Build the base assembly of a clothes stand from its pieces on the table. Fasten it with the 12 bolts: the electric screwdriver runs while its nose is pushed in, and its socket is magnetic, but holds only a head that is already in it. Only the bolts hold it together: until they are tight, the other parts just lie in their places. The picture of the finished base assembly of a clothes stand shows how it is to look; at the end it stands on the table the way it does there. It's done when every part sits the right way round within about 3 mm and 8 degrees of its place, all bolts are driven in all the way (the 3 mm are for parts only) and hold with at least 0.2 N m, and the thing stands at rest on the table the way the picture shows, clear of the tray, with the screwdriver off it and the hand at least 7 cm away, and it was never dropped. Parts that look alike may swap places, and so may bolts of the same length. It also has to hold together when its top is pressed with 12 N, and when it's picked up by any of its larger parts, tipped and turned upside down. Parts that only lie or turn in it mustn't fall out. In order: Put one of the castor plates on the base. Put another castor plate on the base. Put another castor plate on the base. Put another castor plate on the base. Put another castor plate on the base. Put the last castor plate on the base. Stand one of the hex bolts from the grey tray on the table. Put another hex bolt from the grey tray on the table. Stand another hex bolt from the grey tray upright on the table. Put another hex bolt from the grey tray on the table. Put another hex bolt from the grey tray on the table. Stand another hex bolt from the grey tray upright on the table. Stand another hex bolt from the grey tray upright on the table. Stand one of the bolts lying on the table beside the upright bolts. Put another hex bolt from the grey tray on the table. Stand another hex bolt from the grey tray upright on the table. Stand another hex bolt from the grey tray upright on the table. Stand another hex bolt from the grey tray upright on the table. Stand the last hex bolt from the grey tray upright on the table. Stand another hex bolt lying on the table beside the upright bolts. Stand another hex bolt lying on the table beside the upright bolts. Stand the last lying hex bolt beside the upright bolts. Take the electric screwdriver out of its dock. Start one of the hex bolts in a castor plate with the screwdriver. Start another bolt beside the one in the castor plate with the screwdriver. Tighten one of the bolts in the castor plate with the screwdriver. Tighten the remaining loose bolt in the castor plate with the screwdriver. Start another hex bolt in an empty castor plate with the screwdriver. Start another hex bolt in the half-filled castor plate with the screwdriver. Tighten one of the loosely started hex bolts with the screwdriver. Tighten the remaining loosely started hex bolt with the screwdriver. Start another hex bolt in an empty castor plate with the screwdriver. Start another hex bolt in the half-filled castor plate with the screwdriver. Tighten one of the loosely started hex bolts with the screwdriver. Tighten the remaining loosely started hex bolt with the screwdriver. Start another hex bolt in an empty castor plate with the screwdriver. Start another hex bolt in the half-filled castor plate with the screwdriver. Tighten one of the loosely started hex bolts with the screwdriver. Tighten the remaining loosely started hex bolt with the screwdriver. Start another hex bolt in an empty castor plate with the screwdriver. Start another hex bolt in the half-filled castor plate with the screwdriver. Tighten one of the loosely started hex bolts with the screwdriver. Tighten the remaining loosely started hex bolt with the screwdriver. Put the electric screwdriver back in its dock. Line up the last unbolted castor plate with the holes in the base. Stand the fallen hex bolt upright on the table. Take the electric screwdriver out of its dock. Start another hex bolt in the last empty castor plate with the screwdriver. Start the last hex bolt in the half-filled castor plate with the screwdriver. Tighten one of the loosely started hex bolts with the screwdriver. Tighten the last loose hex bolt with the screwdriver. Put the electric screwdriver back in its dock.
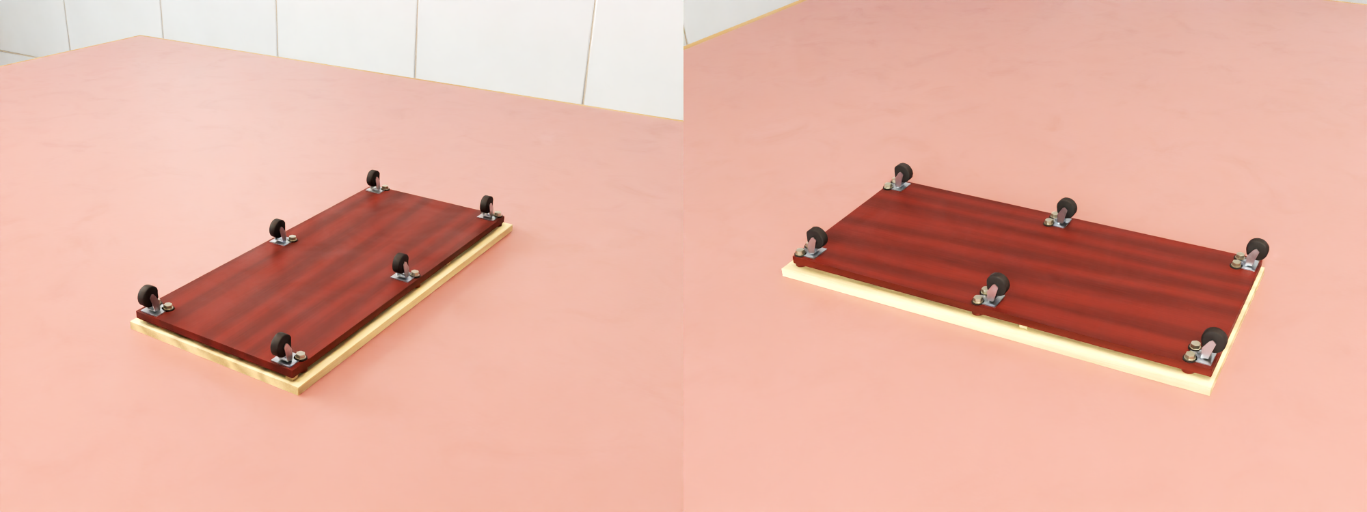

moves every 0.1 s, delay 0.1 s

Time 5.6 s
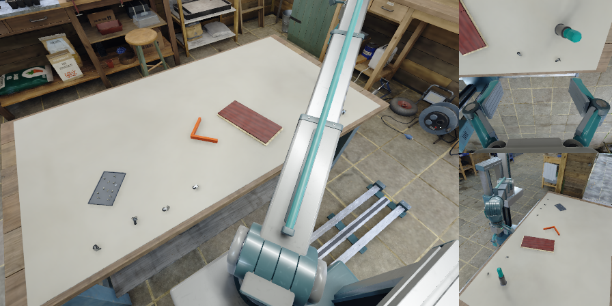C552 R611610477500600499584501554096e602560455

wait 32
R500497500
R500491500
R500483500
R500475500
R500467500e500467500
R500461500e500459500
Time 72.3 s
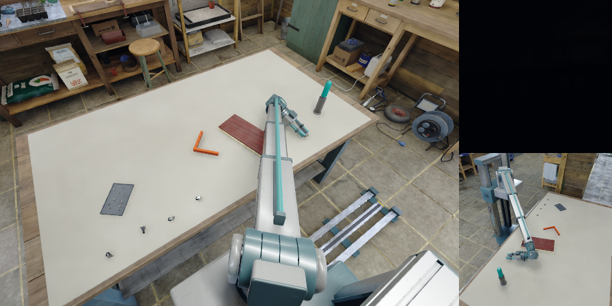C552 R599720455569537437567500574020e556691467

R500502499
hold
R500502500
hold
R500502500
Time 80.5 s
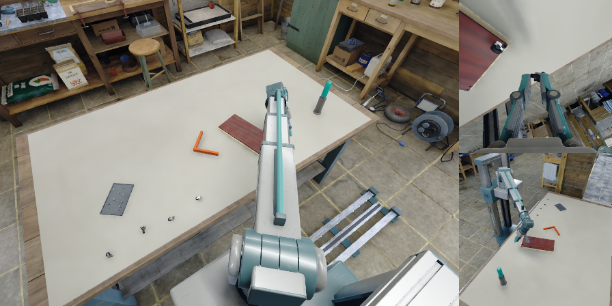C552 R569702436535591478594467513014e545646424

R455502472541521508500
R455504472539520507500
R457507473536518506500
R459509476533516506500
R465514479528514505500
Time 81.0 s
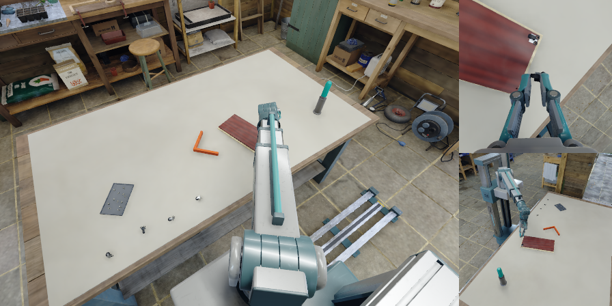C552 R551703426526594521594480471014e534645389

R470518484524512504500
R478521488518509503500
R485521492513506503500
R492516495
R496510498
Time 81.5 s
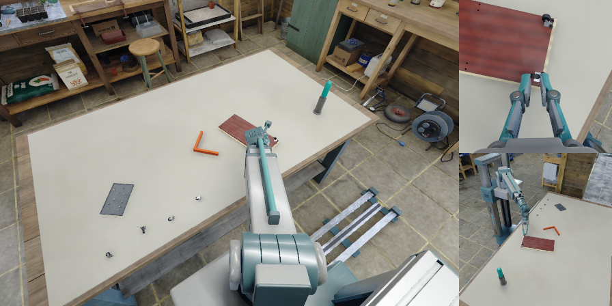C552 R540710419527585545588497453014e524654369

hold
hold
hold
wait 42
R500503499
R500508499
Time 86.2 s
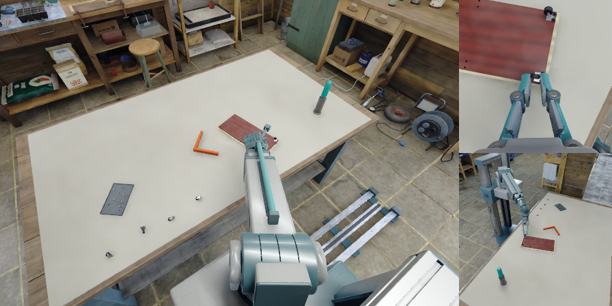C552 R539713419527584547588499452014e524656368

R500511499500500501500
hold
R500505500
hold
hold
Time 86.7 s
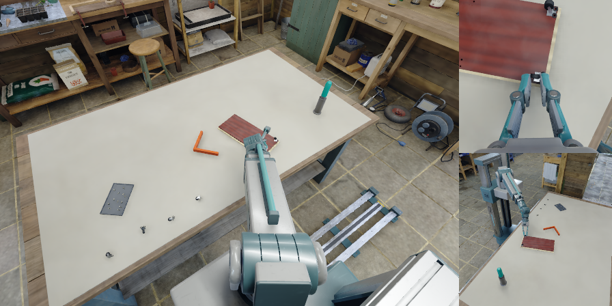C552 R539716419526584548588500452014e524659368

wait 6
R500501500
R500503500
R500505500
R500506500
R500500500
hold
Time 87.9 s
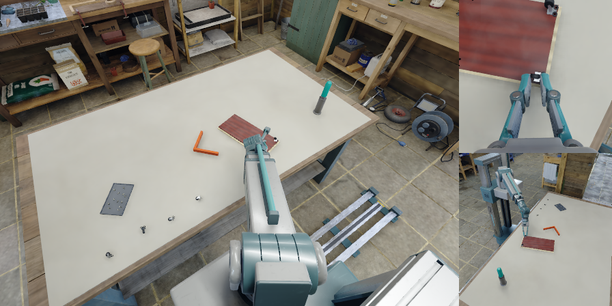C552 R539716419526584548588500452014e524660368

hold
hold
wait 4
R500500500500500500514
R500500500500500500510
hold
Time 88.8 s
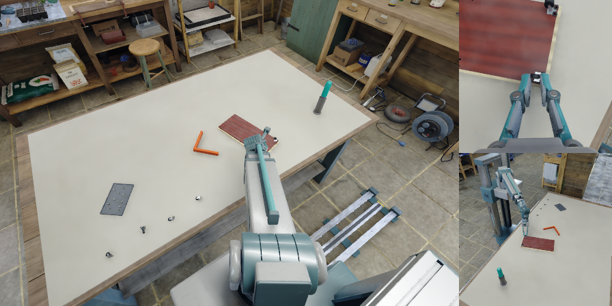C552 R539716419526584547588500452014e524659368

hold
hold
hold
R500499500500500500506
R500497500
R500493500
